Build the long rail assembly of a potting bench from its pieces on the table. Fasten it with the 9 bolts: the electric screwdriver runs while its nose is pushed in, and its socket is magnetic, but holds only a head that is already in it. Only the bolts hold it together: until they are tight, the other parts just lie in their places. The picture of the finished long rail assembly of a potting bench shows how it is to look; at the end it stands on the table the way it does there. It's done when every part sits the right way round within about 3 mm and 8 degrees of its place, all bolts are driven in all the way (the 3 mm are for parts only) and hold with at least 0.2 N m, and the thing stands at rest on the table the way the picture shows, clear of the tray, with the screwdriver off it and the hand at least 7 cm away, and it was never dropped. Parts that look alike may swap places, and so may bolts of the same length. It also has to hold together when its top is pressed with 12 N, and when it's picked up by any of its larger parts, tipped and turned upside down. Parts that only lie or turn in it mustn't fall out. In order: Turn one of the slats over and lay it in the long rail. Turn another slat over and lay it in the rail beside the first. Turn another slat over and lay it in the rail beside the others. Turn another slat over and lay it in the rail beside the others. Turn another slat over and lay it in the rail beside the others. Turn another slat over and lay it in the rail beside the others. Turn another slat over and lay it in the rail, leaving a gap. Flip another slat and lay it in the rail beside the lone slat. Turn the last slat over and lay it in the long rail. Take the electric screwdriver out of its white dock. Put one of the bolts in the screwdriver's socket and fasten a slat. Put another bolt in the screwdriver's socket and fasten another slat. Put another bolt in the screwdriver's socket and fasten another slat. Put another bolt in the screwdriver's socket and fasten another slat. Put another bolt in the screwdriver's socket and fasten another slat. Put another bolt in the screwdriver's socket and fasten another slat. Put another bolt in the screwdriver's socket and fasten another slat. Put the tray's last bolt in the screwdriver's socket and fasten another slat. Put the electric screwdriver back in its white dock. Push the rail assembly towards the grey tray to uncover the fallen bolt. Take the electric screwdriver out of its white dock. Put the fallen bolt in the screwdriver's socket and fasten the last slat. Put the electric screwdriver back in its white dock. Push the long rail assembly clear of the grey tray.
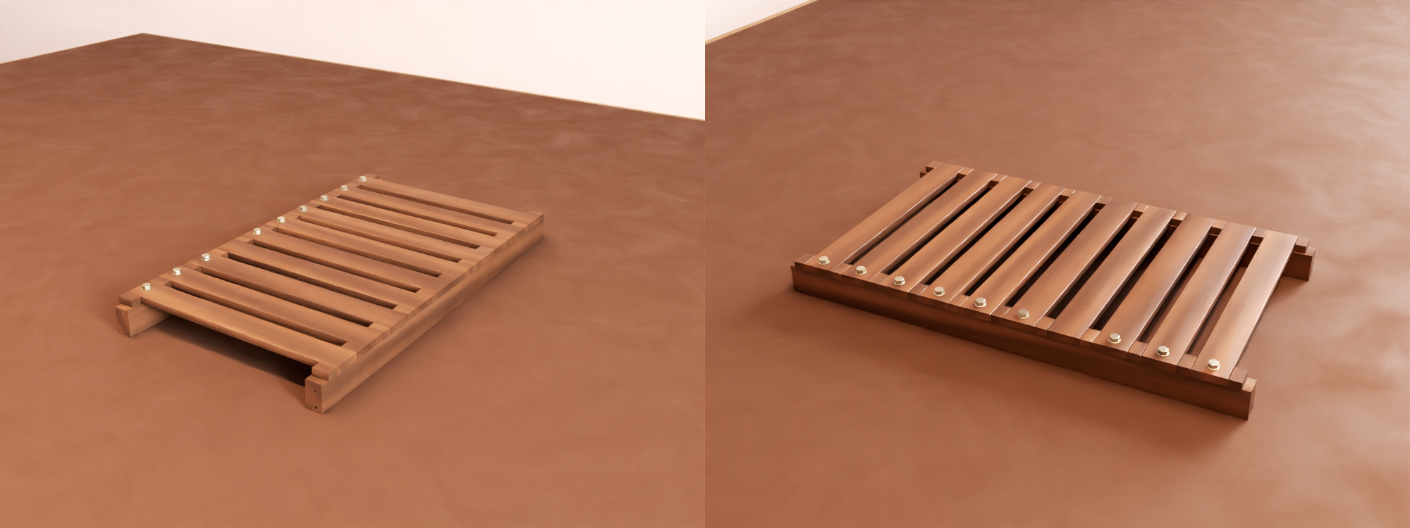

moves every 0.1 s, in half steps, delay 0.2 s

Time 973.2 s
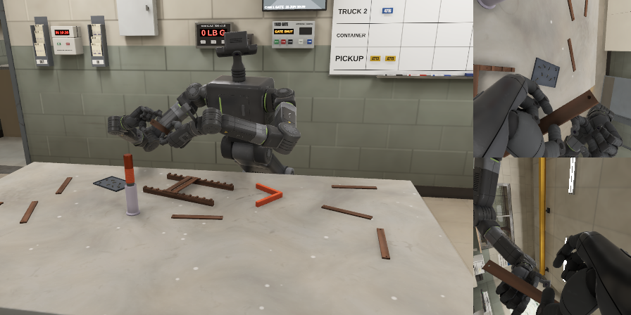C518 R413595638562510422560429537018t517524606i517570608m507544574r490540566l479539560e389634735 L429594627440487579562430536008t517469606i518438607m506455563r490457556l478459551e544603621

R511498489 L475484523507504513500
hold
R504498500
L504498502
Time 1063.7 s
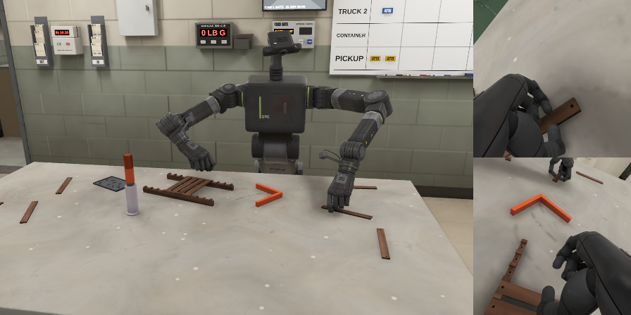C518 R460634617520597515584491447015t517525607i517568608m506544574r490540566l478539560e430607691 L585659571499600505560497580007t518469606i518437607m506456565r491459558l479459553e639577651

R508472501512508479500 L500494504l500499499
R506472501511508479500 L500492502r499498499
R506472503511506477500 L500488502t500493497
R506474503511506477500e501498494 L500474504
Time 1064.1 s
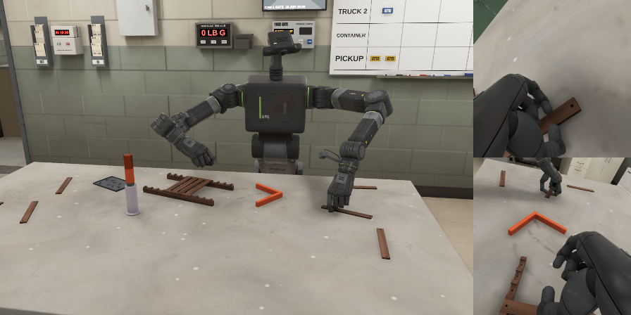C518 R462629618535591521579484440016t517525607i517569608m506544574r490540566l478539560e431607689 L585659572499600505560497580008t518469606i518437607m506455563r490458556l478458551e639577651

R508474503512508479500 L493456505500498504500
R508474503512508479500 L478434516501496512500e511470509
R508472503511508479500 L463422526500494520500
R508474503511508479500 L452430535501490528500
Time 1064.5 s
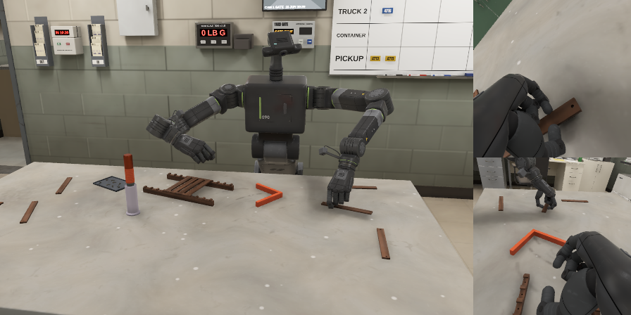C518 R464624618550583526572477435016t517525607i517569608m506544574r490540566l478539560e431607689 L584654572498600505559497581008t518469606i518437607m506455562r490457556l478458551e640575651

R508476503512508479500t500499499 L441442539500488534500
R510476501512506479500 L437450541500488536500
R510476501511506479500 L435452541500488534500e507482509
R510474501511508477500 L435450543500488536500
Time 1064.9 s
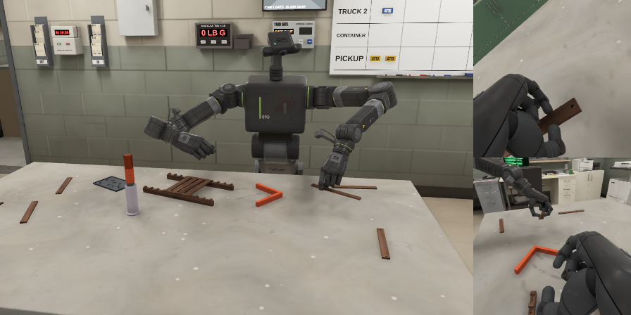C518 R467619619564571529564472429016t517525607i517569608m506544574r490540566l478539560e432608689 L573640578479598504553508584008t517469606i518437608m506455562r490457556l478458551e645569655

R508474503511508477500 L433450542500488536500
R510476503512506479500 L433452542500488536500
R510474501512506479500 L433452540500488536500
R510474501511508479500 L433452540500488536500
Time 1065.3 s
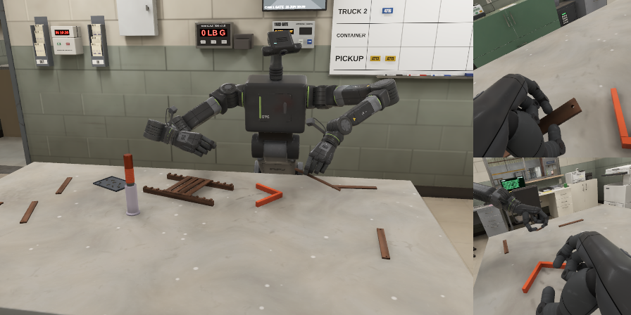C518 R470614620575558531556469423017t517525606i517569608m506544574r490540566l478539560e433610690 L558630586455589500542521588008t517469606i518437608m506455562r490457556l478458551e647567657

R508474503511508479500i499501499 L431452540500488536500
R507476505511508479500 L431452542500488536500
R508476503513508477500i500501500 L433452542500488536500e480560486
R510476503513508477500 L433452542500488536500
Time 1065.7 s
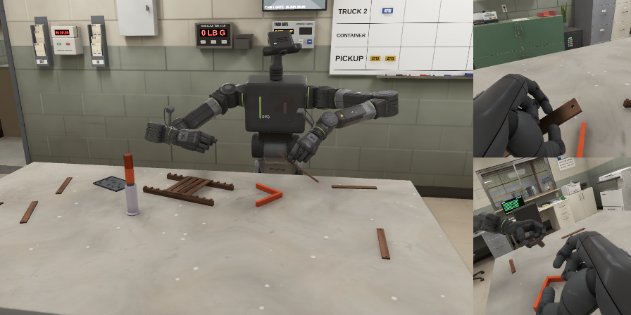C518 R473609620584543531547468418017t517525606i517569608m506544574r490540566l478539560e433613691 L542620594434575495528530591008t517469606i518437608m506455562r490457556l478458551e648579656

R510476503511506479500t499499500 L433452540500488536500
R509474505511506479500 L430454544500488536500
R512472503511508479500 L432456544498488536500e440562479
R512474503512508479500 L432454544498488536500
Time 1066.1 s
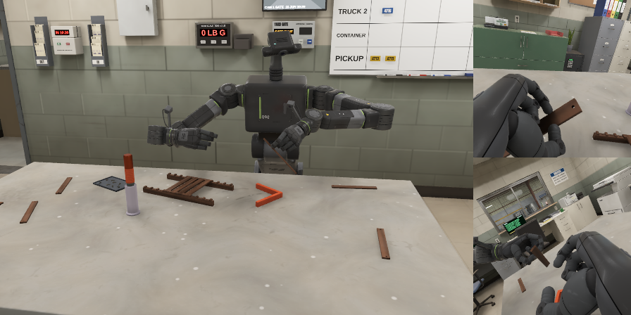C518 R475604621592527530537468413018t517524606i517570608m506544574r490540566l478539560e433617694 L526610602418556488511535593008t517469606i518437607m506455562r490457556l478458551e643592653

R512474503513508477500 L430452544500488536500
R512476503511508477500 L430454544500488536500e411556484
R516478504511506479500 L430456544498488536500
R529480509508504485500 L433456542498488536500e398548494
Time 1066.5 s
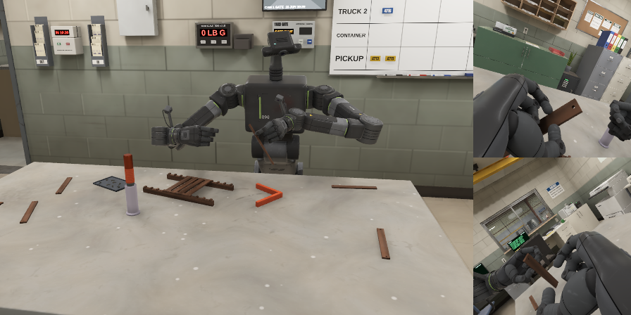C518 R478598621596510526528471408018t517524606i517570608m506544574r490540566l478539560e433621697 L510599611408534480493537593008t517469606i518437607m506455562r490457556l478458551e629604649

R543484513505504489500e500516516 L437458539500488534500t500494497
R541490513 L450464532499490528500
R527494509502502498500 L467474522500494518500
R516496504 L485486510
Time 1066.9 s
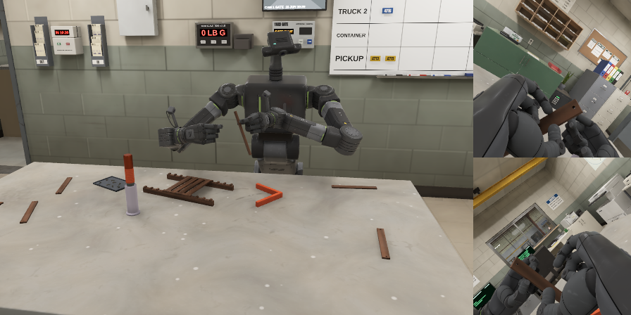C518 R485594623597497523521473406018t517524606i517570608m506544574r490540566l478539560e433626700 L495589619404509472477533591008t517469606i518437607m506455562r490457556l478458551e608614647

L496494504500498504500i501507496
hold
R502498502
hold
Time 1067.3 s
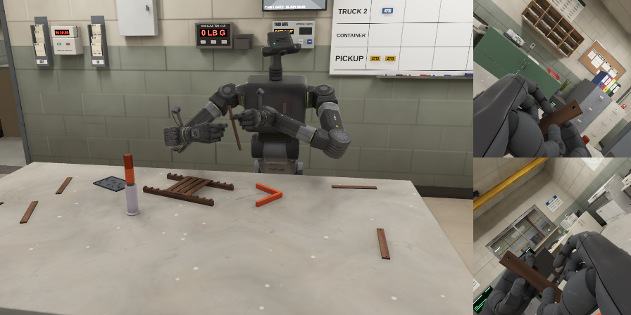C518 R488593624597496522520474405018t517524606i517570608m506544574r490540566l478539560e433626701 L490585621405501469471531590008t517469606i518437607m506455562r490457556l478458551e600617648

hold
hold
hold
hold
L504496502
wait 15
R511498505502496496500
R521498511505492491500
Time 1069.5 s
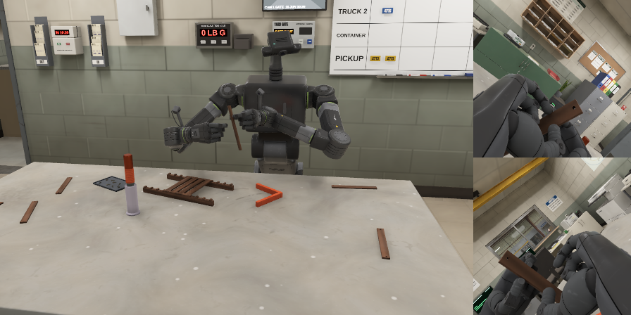C518 R488594624598496522520474405018t517524606i517570608m506544574r490540566l478539560e433626701 L490586621405501469471531590008t517469606i518437607m506455562r490457556l478458551e599617648

R527498511505490489500
R527498511505490489500
R525498511503494492500
R525498511
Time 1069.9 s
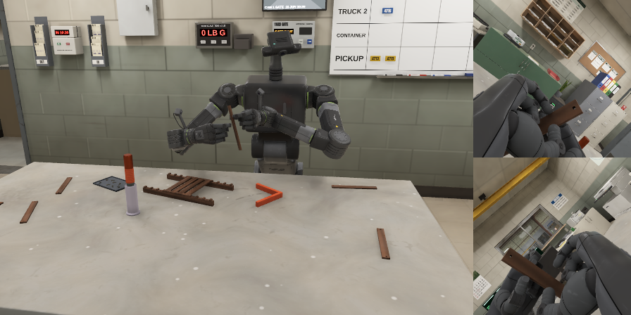C518 R492593626596489527523476406018t517524606i517570608m506544574r490540566l478539560e435628701 L490586621405501469471531590008t517469606i518437607m506455562r490457556l478458551e599617648

R519496508
R513496506
hold
hold
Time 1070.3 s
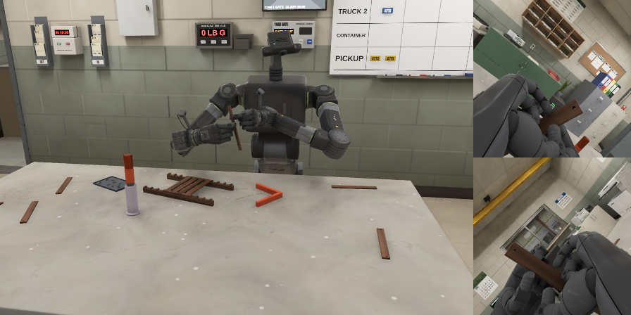C518 R496593627595486528525476406018t517524606i517570608m506544574r490540566l478539560e437630701 L490585621405501469471531590008t517469606i518437607m506455562r490457556l478458551e599617648

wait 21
R504498502
R506498501502498500500
R508496501502496500500t501503501i500496500
Rt501504501i500495500
Rt501504500i501495500
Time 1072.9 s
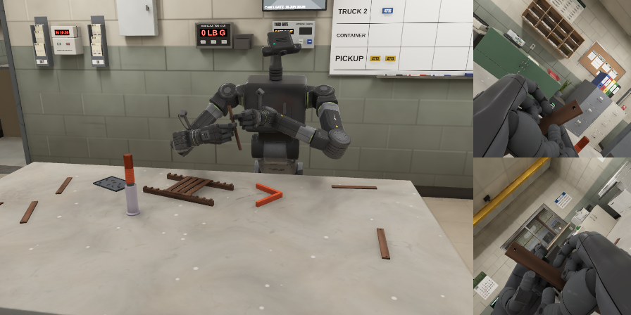C518 R496593627595486529525477406018t517524606i517570608m506544574r490540566l478539560e437630701 L490586621405501469471531590008t517469606i518437607m506455562r490457556l478458551e599617648

Rt500503500i501495500
Ri501495500 Lt499494497
Rt500502500i500495500
Rt500503500i499500500
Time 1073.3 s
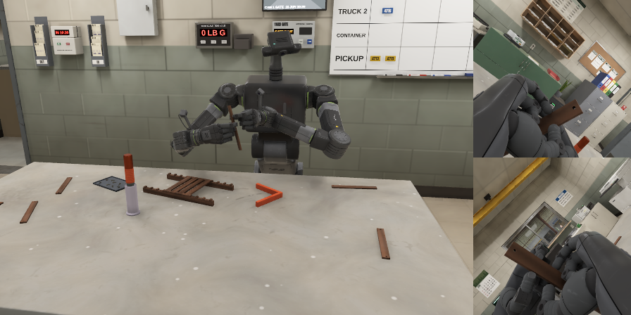C518 R497593627594486530526477406011t517528606i518565608m506544574r490540566l478539560e437630700 L490586621405501469471531590008t517469606i518437607m506455562r490457556l478458551e599617648

hold
Rt500501499i501496498
Rt500502498i501493497m500500497r500500498l501500497
Rt501503498i502492497r500500497
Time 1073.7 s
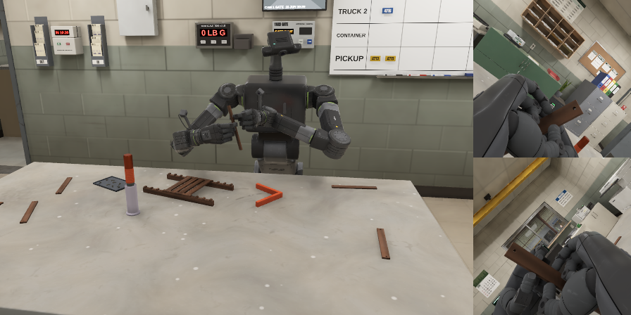C518 R497593627594486530526477406009t517530607i517564609m506544574r490540566l478539560e437630700 L490586621405501469471531590008t517469606i518438607m506455562r490457556l478458551e599617648

Rt501504498i501492497m500500497
Rm500500497r500500497l501500497 Li501506497
Rt500504498m500500497r500500497
Rm500500497
